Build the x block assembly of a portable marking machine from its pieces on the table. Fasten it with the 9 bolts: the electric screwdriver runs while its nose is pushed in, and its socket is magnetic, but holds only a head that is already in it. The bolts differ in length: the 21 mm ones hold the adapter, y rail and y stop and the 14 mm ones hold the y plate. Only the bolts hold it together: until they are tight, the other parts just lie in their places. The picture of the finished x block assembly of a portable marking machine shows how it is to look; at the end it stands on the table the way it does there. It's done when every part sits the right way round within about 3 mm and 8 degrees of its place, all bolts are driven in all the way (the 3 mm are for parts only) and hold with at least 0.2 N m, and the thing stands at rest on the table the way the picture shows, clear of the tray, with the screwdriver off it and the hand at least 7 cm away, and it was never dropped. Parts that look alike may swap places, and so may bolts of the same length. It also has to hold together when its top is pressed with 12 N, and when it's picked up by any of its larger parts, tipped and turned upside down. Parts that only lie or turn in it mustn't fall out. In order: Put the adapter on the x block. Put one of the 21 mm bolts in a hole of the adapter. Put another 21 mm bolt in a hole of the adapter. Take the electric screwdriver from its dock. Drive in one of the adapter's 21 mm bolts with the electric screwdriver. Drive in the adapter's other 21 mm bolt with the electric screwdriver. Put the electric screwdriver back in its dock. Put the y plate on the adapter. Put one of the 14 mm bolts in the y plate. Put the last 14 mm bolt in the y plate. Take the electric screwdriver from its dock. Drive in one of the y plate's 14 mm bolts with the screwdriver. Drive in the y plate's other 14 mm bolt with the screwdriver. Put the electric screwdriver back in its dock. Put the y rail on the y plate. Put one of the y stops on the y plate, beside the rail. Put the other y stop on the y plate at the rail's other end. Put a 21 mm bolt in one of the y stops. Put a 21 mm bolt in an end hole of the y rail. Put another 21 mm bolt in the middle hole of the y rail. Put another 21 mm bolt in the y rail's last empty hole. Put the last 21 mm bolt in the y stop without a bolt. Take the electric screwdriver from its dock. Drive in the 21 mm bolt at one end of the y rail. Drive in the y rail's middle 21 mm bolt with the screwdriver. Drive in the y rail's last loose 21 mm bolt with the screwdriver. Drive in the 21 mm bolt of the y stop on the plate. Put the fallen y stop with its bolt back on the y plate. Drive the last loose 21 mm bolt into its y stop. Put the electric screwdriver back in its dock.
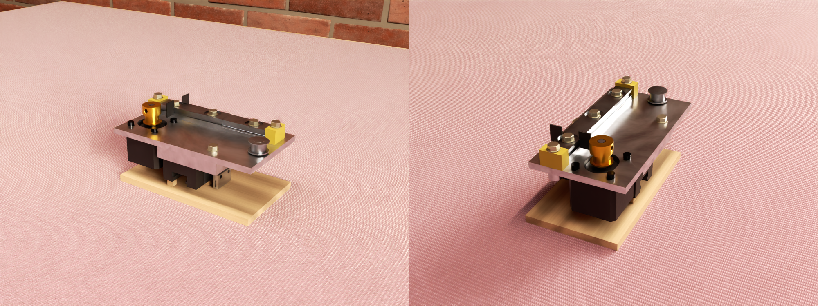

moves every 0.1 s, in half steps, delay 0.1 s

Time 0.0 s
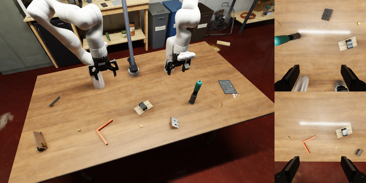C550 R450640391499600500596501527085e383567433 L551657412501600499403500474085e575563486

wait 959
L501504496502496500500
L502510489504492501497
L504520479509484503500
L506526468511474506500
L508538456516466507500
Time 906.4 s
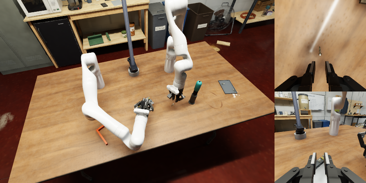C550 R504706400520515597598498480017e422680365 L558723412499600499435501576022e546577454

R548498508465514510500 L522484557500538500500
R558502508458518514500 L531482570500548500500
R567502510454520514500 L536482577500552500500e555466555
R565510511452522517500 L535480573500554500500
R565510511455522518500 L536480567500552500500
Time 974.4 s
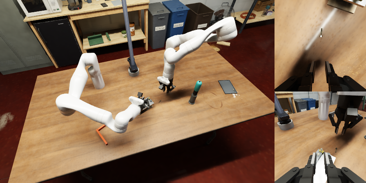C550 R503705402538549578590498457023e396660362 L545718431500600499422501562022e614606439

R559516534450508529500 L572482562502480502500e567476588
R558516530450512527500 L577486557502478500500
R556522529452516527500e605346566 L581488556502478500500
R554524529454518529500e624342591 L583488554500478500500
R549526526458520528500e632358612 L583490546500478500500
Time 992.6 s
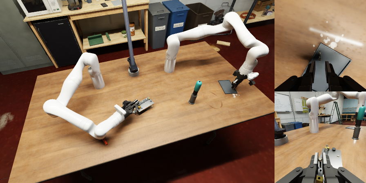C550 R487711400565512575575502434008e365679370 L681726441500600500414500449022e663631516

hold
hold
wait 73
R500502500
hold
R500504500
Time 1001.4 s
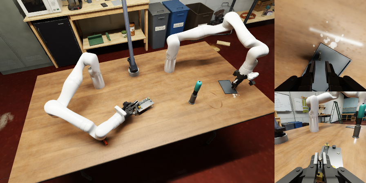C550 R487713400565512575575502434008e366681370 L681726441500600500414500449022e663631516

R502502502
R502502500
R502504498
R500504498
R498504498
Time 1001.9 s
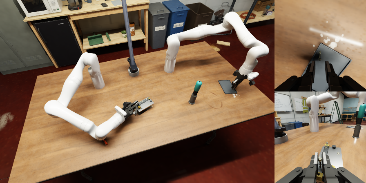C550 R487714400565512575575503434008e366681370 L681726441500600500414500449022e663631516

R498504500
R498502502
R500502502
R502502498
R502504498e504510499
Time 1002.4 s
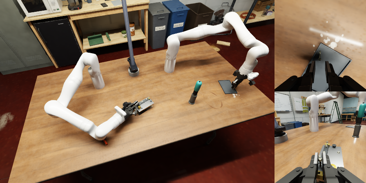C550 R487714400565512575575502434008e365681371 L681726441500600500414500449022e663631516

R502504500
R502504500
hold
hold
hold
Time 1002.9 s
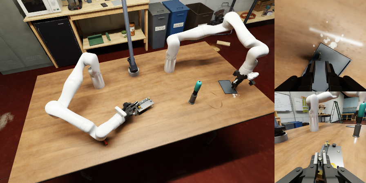C550 R487715400565512575575503434008e366683371 L681726441500600500414500449022e663631516

hold
hold
hold
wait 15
R500500500500500500515
R500500500500500500505
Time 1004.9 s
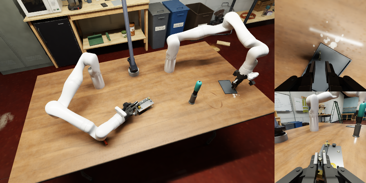C550 R487715400565512575575503434008e366683371 L681726441500600500414500449022e663631516

hold
hold
hold
hold
hold
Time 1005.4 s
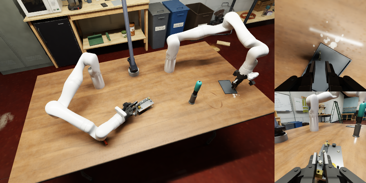C550 R487715400565513575575503434013e366683371 L681726441500600500414500449022e663631516

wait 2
R500498500
R500496500
R497492496
R495488493
R489484486
R482478481
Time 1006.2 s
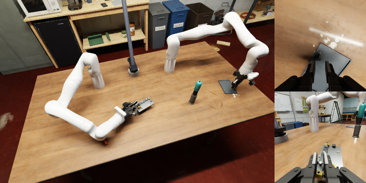C550 R487714399565512575575503434013e365682371 L681726441500600500414500449022e663631516

R475472474
R474466468
R477470472
R485478482
R492490491
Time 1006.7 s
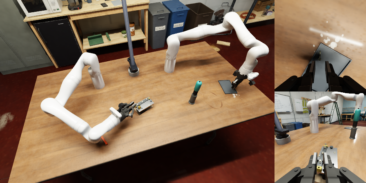C550 R481706392565513575575503434013e362676371 L681726441500600500414500449022e663631516

R497494496
hold
hold
hold
hold
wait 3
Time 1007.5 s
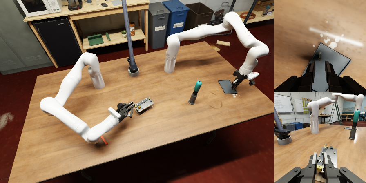C550 R480705391565513575575503434013e362675371 L681726441500600500414500449022e663631516

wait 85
L500502500500500500493
L500506500500502500500
L500510500500506500500
L502516500500508500500
L502518500500508498500
L500520500500506500500
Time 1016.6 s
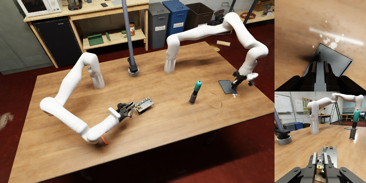C550 R480705391565513575575503434013e362675371 L681728441501600500412500452015e663633516

L500514500
L500510502
L500504500
hold
L500504500500500500494
hold
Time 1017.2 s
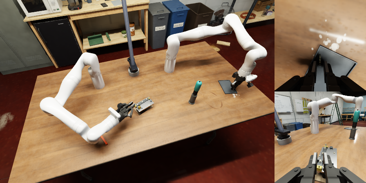C550 R480705391565513575575503434013e362675371 L681731441501600500411500455015e663634516

hold
hold
L498504500500500500497
hold
hold
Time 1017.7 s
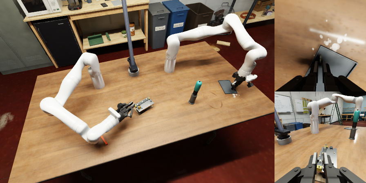C550 R480705391565513575575503434013e362675371 L681731441501600500411501454008e663634516

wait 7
L496502501
L494500501
L492498499
L494496499e500504502
L493498497
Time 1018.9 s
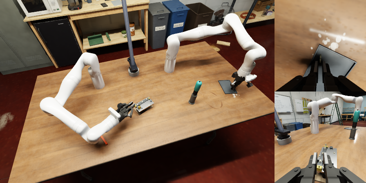C550 R480705391565513575575503434013e362675371 L680731441501600500411501455008e663634516

L494502499
L496504499500500500506
hold
hold
hold
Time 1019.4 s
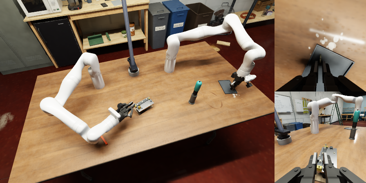C550 R480705391565513575575503434013e362675371 L679731441501600499411501455010e663634516

hold
L498502500
L498504502
hold
L500504502
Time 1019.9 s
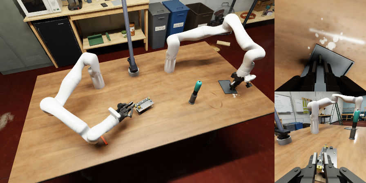C550 R480705391565513575575503434013e362675371 L679732441501600499411501455014e664635516

L500506502
hold
hold
L500504500500500500493
L500504500500500500493
L500504500500500500493
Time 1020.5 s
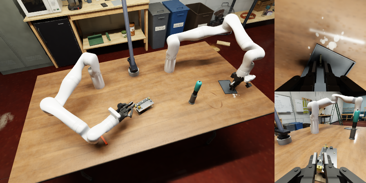C550 R480705391565513575575503434013e362675371 L679732441501600499411501455014e664635517

hold
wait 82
L500500500
L500494500
L500484500
L498472498
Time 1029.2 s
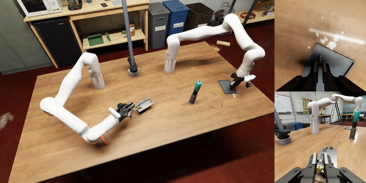C550 R480705391565513575575503434013e362675371 L679732441501600499411501455008e664635517

L492464503500502500500
L483462509500504500500
L466466516500506502500
L449472523500510502500e489476528
L433476532500514500500
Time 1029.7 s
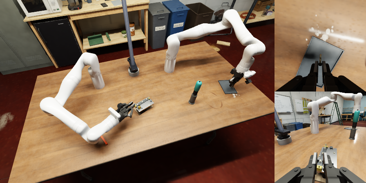C550 R480705391565512575575503434013e362675371 L673723443501600499409500458008e661628519

L419476533500516500500
L410480528500518500500e483470528
L407484525500518502500
L406484521500518502500
L404482517500520500500e486474502
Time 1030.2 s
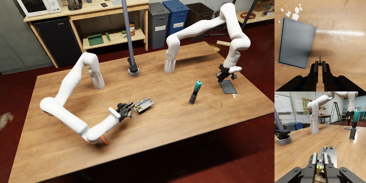C550 R480705391565512575575503434013e362675371 L651717450501600499404501472008e657620527

L403484515500520500500
L402486509500520502500
L403488503500522502500
L405490501500522502500
L406490497502522502500
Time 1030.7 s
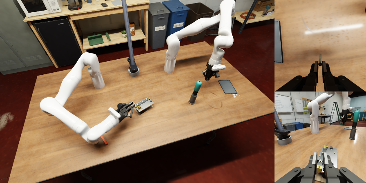C550 R480705391565512575575503434013e362675371 L625713453501600499400501491008e653612525

L405490493500522502500e493482440
L406492488500522502500
L408496484500522502500
L408496474500522502500
L407498470500522502500
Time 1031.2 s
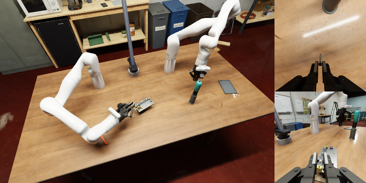C550 R480705391565513575575503434013e362675371 L600712450501600499401501511008e650606508

L410500463500524502500
L412504461500524500500
L415506456500522500500
L416508452500522502500
L421508447500522502500e457516394
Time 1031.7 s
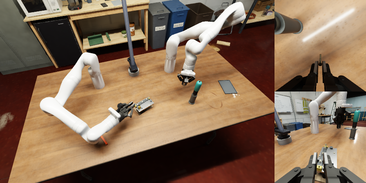C550 R480705391565513575575503434013e362675371 L577712439501600499405501531008e641602478

L423508445500520502500
L427510442498520500500
L428514440498520500500
L429516435500520500500e448534412
L433514431500520500500
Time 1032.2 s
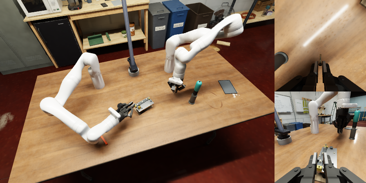C550 R480705391565513575575503434013e362675371 L557716424500600500413500548008e628607451

L434514429498520500500
L437516430498518500500
L441520429498518500500
L449524430498516500500
L462526438498514500500e462542456
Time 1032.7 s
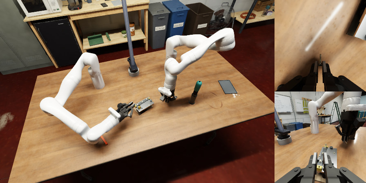C550 R480705391565513575575503434013e362675371 L541720405500600500422500563008e614616431

L473526452500510500500
L484528468500506500500
L491530481498504500500
L497530492
L499524496
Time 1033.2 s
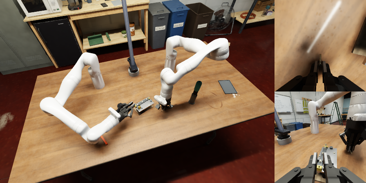C550 R480705391565513575575503434013e362675371 L536728395500600500427500568008e606625422

L500522500
L498520500
L498514498
L500508498
hold
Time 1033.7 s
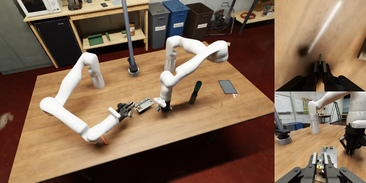C550 R480705391565513575575503434013e362675371 L535733395500600499427500568008e606628421

L502502500
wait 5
L500502500500500500506
hold
hold
hold
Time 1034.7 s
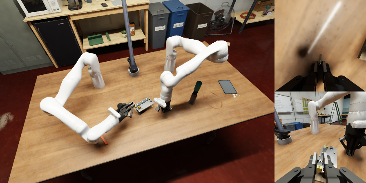C550 R480705391565513575575503434013e362675371 L535733395499600499427500568010e606629421

hold
hold
L502500500500500500508
L502490500
L502476500
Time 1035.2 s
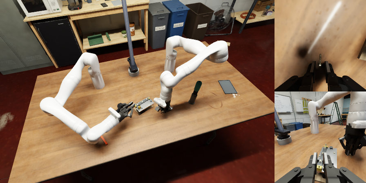C550 R480705391565513575575503434013e362675371 L535733395500600499427500568023e606629421

L500462500e501482508
L500458500
L498464500
L498476498
hold
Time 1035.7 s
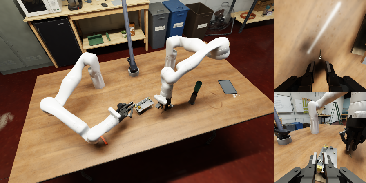C550 R480705391565512575575503434013e362675371 L535725395499600499427500569022e607624423

hold
L500500500
hold
L500500500
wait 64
L502496502500498500500
L509490503500496500500
R504498501498500502500 L517478503500492500540
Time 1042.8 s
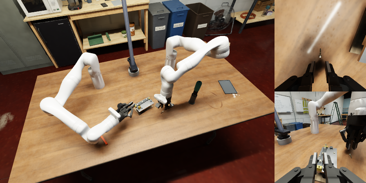C550 R480705391565513575575503434013e362675371 L535723395500600499427500568022e606623423

R511498502493500505500 L523466506500488500540
R523496502486500511509 L530450511500484500540
R536498500479500518500 L541438515500478500522e532460543
R555500500470500528500 L552432517500474500500
R572502503462500535500 L556430516502472500500
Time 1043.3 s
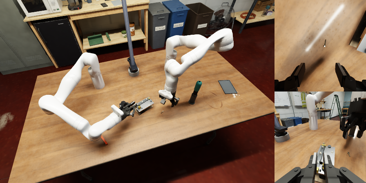C550 R485705391564524573575502434014e366666369 L543712397500600499419501558065e612615431

R582506504456500538500 L558428518502470500500
R584512503454500541500 L560428520502470500500
R584520503453502543500 L561432524500470500500
R584522503451502543500 L559436524500468500500
R580524504453502541500 L559438522502468500500e526466564
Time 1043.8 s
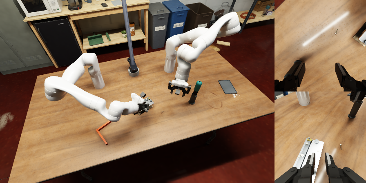C550 R505708393547569556575503433022e396629368 L558694402500600499406501534065e621601449

R576524503456502538500 L560442518502468500500
R574528503458504538500 L562446515502468500500
R572534503458502536500e667462580 L564448515500468500500
R568538504459502534500e655494574 L566450519500466500500
R557542502465502529500 L567458521500466500500
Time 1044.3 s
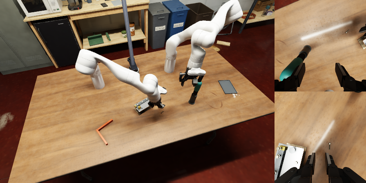C550 R525715394518596523573503432022e439608386 L574678408500600499400500505065e627593467

R545546504472502523500 L565468521502466500500
R526544499483502517500 L558482518502472500500
R514534498490502510500 L547494514500478500500
R505524495 L530506509500486500500
R504516501 L515514505502492500500
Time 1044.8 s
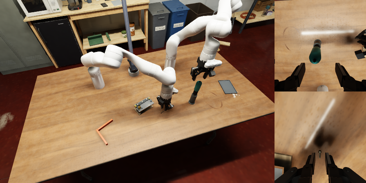C550 R535725394499600502571502430022e464613398 L590671413500600499402500478065e629588481

L506514501
L502510502
hold
hold
R500500500
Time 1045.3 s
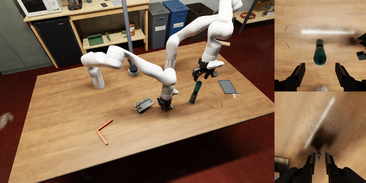C550 R536727394499600501571501430022e465614399 L592674414500600500403500474065e631589482

hold
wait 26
R500502500500500500496
R498504500
R496508503
R497514505500502500500
